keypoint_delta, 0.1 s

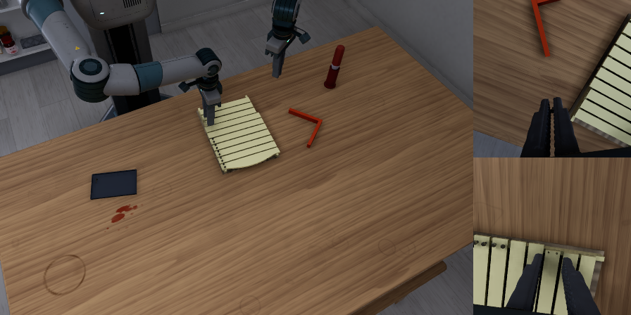R -80 1076 913, -2 100 -1, -36 0 93, 30. L 160 966 1033, 0 100 0, -53 0 -85, 6. Base. Camera 1133, 2 82 57, 100 -2 0

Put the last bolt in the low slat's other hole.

R487481492495500504499500491 L500500500502500504498500496 B500500500
